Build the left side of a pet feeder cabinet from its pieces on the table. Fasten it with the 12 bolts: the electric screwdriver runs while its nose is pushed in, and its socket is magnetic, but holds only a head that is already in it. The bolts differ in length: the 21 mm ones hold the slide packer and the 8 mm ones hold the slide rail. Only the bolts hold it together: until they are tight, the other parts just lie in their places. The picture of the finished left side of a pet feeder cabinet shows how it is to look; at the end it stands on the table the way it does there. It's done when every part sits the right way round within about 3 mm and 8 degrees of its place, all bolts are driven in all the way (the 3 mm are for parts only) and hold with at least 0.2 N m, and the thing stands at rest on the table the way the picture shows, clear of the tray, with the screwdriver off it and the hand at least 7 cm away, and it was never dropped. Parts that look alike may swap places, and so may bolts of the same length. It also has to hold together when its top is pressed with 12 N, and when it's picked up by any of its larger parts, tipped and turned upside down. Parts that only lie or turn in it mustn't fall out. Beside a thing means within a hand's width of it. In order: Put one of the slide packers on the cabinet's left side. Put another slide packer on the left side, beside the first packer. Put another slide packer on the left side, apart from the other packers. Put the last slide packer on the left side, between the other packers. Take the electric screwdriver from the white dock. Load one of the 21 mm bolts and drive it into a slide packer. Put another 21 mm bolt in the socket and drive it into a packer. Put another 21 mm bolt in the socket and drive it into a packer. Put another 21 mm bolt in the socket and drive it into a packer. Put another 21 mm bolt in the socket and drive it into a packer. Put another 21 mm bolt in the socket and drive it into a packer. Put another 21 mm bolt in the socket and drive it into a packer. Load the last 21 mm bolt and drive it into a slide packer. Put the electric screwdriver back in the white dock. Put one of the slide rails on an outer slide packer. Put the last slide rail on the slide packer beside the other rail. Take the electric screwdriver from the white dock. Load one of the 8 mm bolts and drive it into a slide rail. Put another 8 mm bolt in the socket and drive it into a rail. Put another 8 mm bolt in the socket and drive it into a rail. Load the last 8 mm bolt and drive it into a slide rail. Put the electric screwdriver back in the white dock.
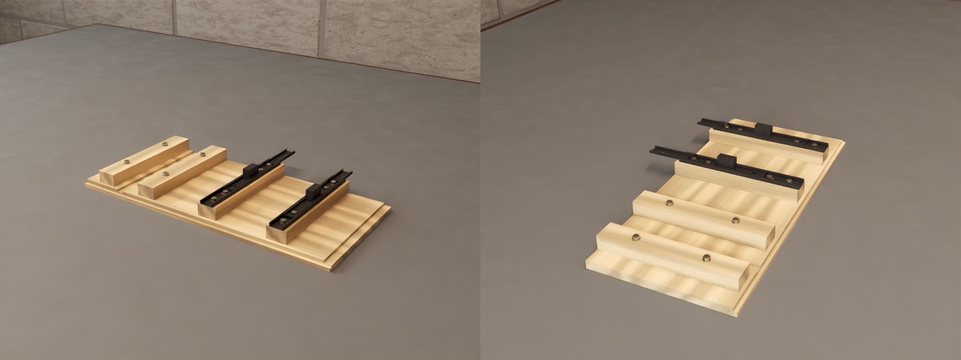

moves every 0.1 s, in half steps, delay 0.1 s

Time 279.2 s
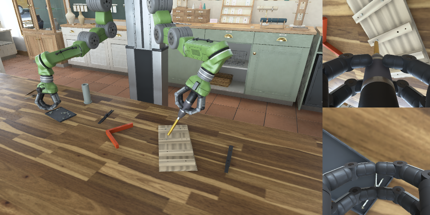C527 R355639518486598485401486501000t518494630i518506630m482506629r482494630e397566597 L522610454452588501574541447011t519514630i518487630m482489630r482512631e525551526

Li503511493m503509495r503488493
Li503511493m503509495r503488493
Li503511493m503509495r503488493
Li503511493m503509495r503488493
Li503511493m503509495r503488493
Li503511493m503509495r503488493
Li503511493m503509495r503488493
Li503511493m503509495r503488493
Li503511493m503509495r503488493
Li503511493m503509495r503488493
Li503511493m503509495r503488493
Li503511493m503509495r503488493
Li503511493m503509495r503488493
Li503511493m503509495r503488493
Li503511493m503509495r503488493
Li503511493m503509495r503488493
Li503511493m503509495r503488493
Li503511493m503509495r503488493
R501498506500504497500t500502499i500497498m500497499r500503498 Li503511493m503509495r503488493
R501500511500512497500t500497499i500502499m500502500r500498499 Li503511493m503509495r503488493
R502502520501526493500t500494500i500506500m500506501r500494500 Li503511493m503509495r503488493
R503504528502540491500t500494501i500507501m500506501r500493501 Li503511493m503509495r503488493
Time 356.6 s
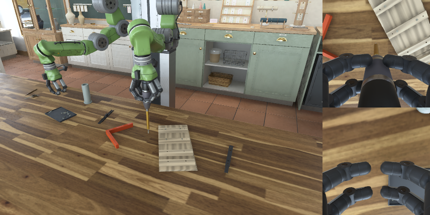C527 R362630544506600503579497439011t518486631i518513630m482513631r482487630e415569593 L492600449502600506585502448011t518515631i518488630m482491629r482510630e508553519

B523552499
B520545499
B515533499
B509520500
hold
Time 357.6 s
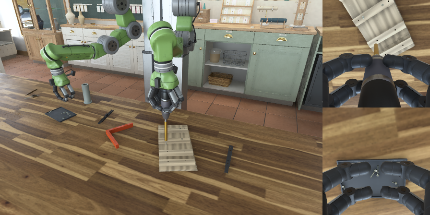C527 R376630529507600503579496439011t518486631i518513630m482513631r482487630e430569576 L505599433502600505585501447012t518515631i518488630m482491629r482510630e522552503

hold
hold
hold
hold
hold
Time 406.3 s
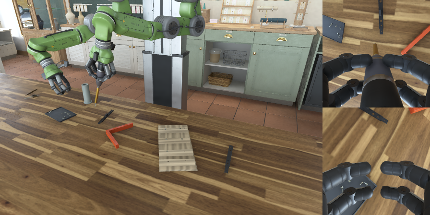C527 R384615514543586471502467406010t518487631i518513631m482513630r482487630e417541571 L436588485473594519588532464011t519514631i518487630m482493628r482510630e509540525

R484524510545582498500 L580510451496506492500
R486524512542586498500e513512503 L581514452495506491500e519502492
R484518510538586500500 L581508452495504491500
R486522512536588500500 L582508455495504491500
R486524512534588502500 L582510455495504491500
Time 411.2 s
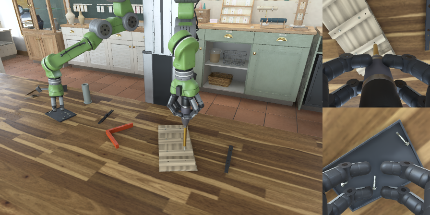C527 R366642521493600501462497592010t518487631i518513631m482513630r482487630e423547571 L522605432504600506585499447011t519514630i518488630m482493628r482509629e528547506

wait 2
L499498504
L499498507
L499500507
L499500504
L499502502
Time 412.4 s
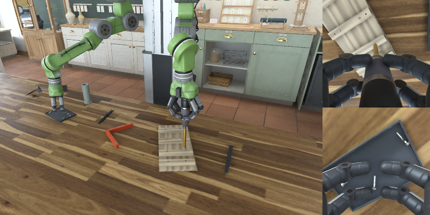C527 R366642521493600501462497592010t518487631i518513631m482513630r482487630e423547571 L522607433504600506585500447011t519514630i518488630m482493628r482509629e528548507

L500506503
L500508503
L500506503
L500504503
L500504503
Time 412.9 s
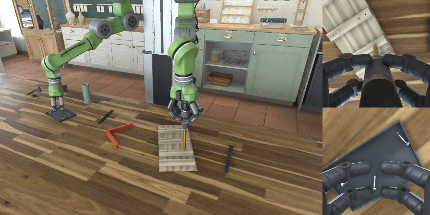C527 R366642521493600501462497592010t518487631i518513631m482513630r482487630e423547571 L522610433505600506585499447011t519514630i518488630m482493628r482509629e528550507

L500504503
L500504503
L500506503
L502496501
L502496501r500496498
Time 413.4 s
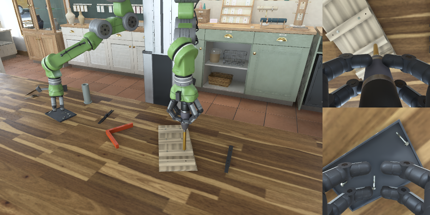C527 R366642521493600501462497592010t518487631i518513631m482513630r482487630e423547571 L522611433504600506585499447011t519514630i518487630m482492628r482509629e528550507

hold
hold
hold
hold
Li500510494m500505498r500494497
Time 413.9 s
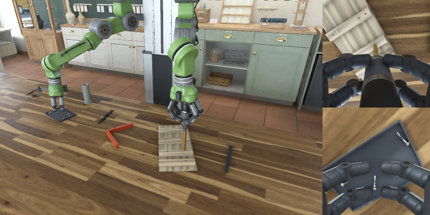C527 R366642521493600501462497592010t518487631i518513631m482513630r482487630e423547571 L522611433504600506585500447011t519514630i518487630m482492628r482509629e528550507

L500502503499500502500t499494496i500511493m500506497r500493496
L500506503
L499508504498500503500
L500510503
L500510503498500503500
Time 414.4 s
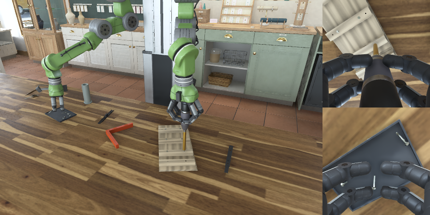C527 R366642521493600501462497592010t518487631i518513631m482513630r482487630e423547571 L522611433504600505585500447011t519515630i518488630m482492628r482509629e529550507

L500510503499500504500
L500510503498500506500i500510494
L500512503
L499512504498500503500
L499510504498500503500
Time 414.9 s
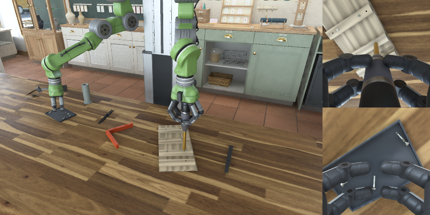C527 R366642521493600501462497592010t518487631i518513631m482513630r482487630e423547571 L522612433501600503585501447012t519515629i518488629m482492628r482509629e529551508

Lt500493498i500510495
L500510503
L500512503500502503500m500507496
Lt500494498
L499512504
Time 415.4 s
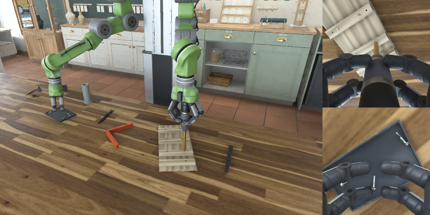C527 R366642521493600501462497592010t518487631i518513631m482513630r482487630e423547571 L522612433500600502585501447012t519515629i518487629m482493628r482509629e529552509

hold
hold
L500512503
Lr500492495
hold
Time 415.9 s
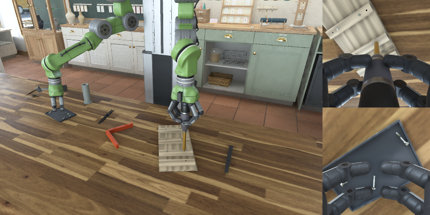C527 R366642521493600501462497592010t518487631i518513631m482513630r482487630e423547571 L522612433500600502585501447012t519514629i518487629m482493628r482509629e529552509

Le500492503
R502498501500492500500e502506501 L499512504
R501498498502482501500e506518505
R504502501504466501500e509534507 Lm500507495e500504503
R502496497504452501500e509538507 L500512503
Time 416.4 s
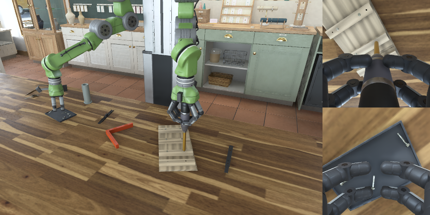C527 R366642521493600501454496589010t518487631i518513631m482513630r482487630e424550571 L522613433500600502585501447011t519514629i518487629m482493628r482509629e529551509

R504500498506440502500 Le500498503
R502500497506436502500e504518501 L500512503i500510496
R504498495506434502500 L500512503
R505502497507434501500
R502498497507434501500 Lt500495499
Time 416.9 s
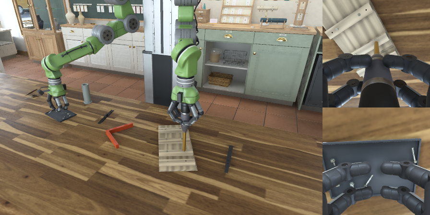C527 R367642521490600501415491552010t518487631i518513631m482513630r482487630e425555572 L522613433500600502585501447011t519514629i518487629m482493628r482509629e529551509

R502500497506434502500 L500512503
R502500497504434501500
R504500498507434501500
R502498497507434501500
R504498498506434502500 L500512503
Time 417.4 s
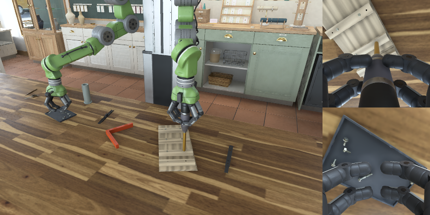C527 R368642520489599501401489501010t518487631i518513631m482513630r482487630e425556572 L522613433500600502585501447011t519514629i518487629m482493628r482509629e529551509

R504498498504434501500
R504498498506434499500
R502498497507434501500
R502500497507434501500
R502500497507434501500 L500512503
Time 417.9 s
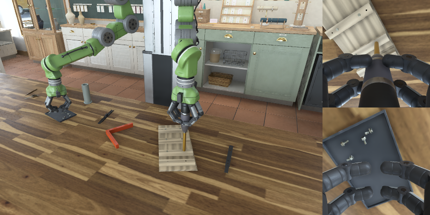C527 R368642520488599500421490440010t518487631i518513631m482513630r482487630e426558571 L522613433500600502585502447011t519514629i518487629m482493628r482509629e529551509

R502498497506434499500 Lm500507495
R504498498506434499500
R504500498506434499500
R504500495504434501500 L499512504
R504500495506434499500
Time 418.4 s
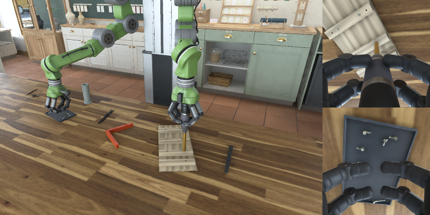C527 R369642520489599498462494407010t518487631i518513631m482513630r482487630e426559571 L522613433500600502585502447011t519514629i518487629m482493628r482509629e529551509

R504500498507434501500 L500512503
R502498497507434501500
R504498498506434499500 L500512503
R502498497506434499500
R504500498506434499500
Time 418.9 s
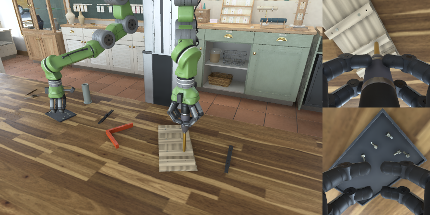C527 R369642519491600497526500404010t518487631i518513631m482513630r482487630e426560571 L522614433500600502585501447011t519514629i518487629m482493628r482509629e529552509

R504500495506434499500 Li500509497
R504500495506434499500 L500512503r500491495
R502498497507432498500 Lt499495498i500511495m500505498r500491496
R504498498507432498500
R502498497506434499500 Lt499495497m500505497
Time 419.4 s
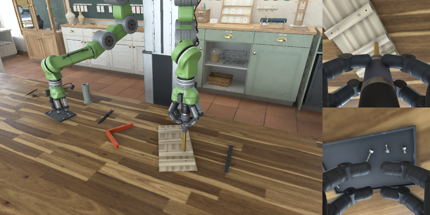C527 R369642518494600498576504436010t518487631i518513631m482513630r482487630e426562570 L522614433500600502585501447011t519513629i518487630m482493628r482509629e529552509

R504500498506434499500 Lr500492495
R502500497506434499500
R502500497506434499500
R502500497507434498500
R504500498507434498500
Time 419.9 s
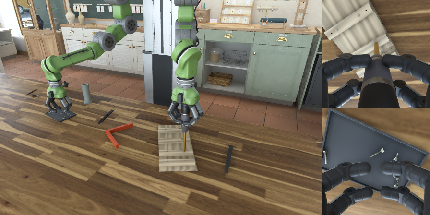C527 R369642517495600500599505484010t518487631i518513631m482513630r482487630e426563570 L522614433500600502585501447011t519513629i518487630m482493627r482509629e529552509

R502498497506434499500
R502498497506434499500
R504498495507434498500
R504500495505434497500 L498514503
R504500498505434497500
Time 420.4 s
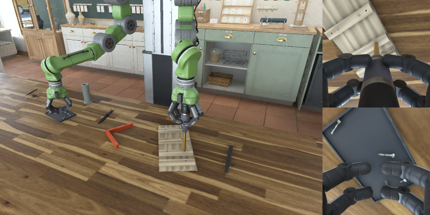C527 R370642516496600503591502542010t518487631i518513631m482513630r482487630e426564569 L522614433500600502585501447011t519513629i518487630m482493627r482509629e529552509

R504500498505436497500
R502498497506440499500
R502500497504452498500
R503500500503466500500
R501498498501482498500
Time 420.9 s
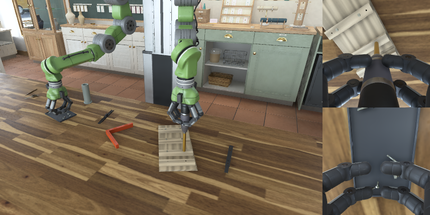C527 R370642515497600506554497584010t518487631i518513631m482513630r482487630e426566569 L522614433500600502585501447011t519514629i518487629m482493627r482509629e529552509

R502498501500494500500
R500498500
hold
hold
hold
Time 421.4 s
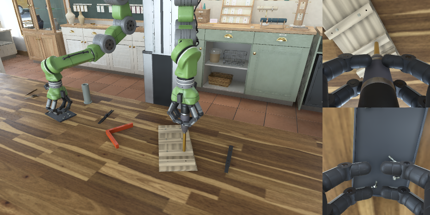C527 R370642515496600506550497586010t518487631i518513631m482513630r482487630e426566569 L522614433500600502585501447011t519514629i518487629m482493627r482509629e529552509

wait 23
L500514503
Lt500497498i500508496m500502499r500495497
Lt500502500i500500499m500495501r500503500
Lt500506502i500494501m500488503r500510502
Lt500507503i500492502m500486504r500511503
Lt500507503i500492502m500486504r500513503
R502500501 Lt499504501i500496501m500494502
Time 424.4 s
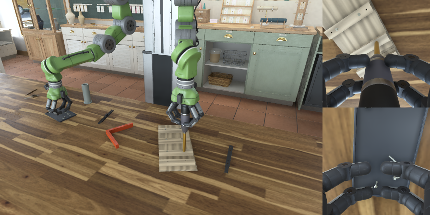C527 R370642514496600506550497586010t518487631i518513631m482513630r482487630e426566569 L522614433499600502585502447022t519519631i518481630m482482630r482518630e529552509

Lt499501499i500499500m500498500r500502500
Lt500499499m500501500r500499500
L500506503
L500502503t500499500
L499498504
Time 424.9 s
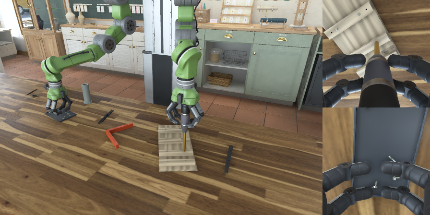C527 R370642514496600506550497586010t518487631i518513631m482513630r482487630e426566569 L522614433499600502585502447026t519521630i518479631m482479631r482521631e530552509

L501494506
L502496504
hold
L500500503
hold
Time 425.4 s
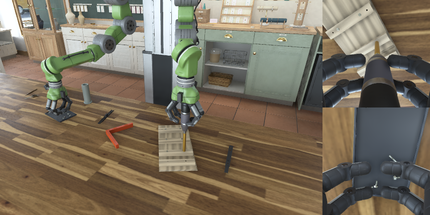C527 R370642514496600506550497586010t518487631i518513631m482513630r482487630e426566569 L522613433499600502585502447025t518520630i518479631m482479631r482521631e530551510

hold
hold
hold
hold
hold
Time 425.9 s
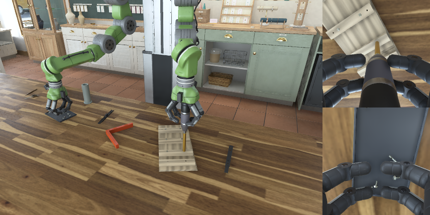C527 R370642514496600506550497586010t518487631i518513631m482513630r482487630e426566569 L522613433499600502585502447025t518520630i518479631m482479631r482521631e530551510

hold
L502498501
L503496500
L503494500
L503496500
